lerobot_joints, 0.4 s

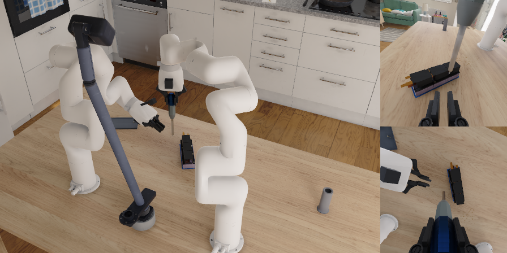R joints 25 13 29 88 -6 80 35, 401 85 313, 0 0 -100, 34 -94 0, 29. L joints -9 10 2 141 68 74 -140, 418 169 128, -7 -91 -41, -99 1 15, 11. Camera -847 -647 1240, 71 37 -60, 46 -89 0
{"right_j1.pos": 25.5, "right_j2.pos": 13.2, "right_j3.pos": 29.0, "right_j4.pos": 88.4, "right_j5.pos": -6.3, "right_j6.pos": 80.3, "right_j7.pos": 35.3, "right_grip.pos": 32, "left_j1.pos": -9.1, "left_j2.pos": 9.7, "left_j3.pos": 2.5, "left_j4.pos": 140.5, "left_j5.pos": 67.8, "left_j6.pos": 74.1, "left_j7.pos": -140.5, "left_grip.pos": 12}

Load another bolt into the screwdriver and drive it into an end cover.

{"right_j1.pos": 23.0, "right_j2.pos": 2.0, "right_j3.pos": 25.7, "right_j4.pos": 107.2, "right_j5.pos": -0.5, "right_j6.pos": 70.8, "right_j7.pos": 59.3, "right_grip.pos": 0, "left_j1.pos": -8.1, "left_j2.pos": 8.9, "left_j3.pos": 0.1, "left_j4.pos": 138.1, "left_j5.pos": 61.5, "left_j6.pos": 67.9, "left_j7.pos": -102.7, "left_grip.pos": 12}
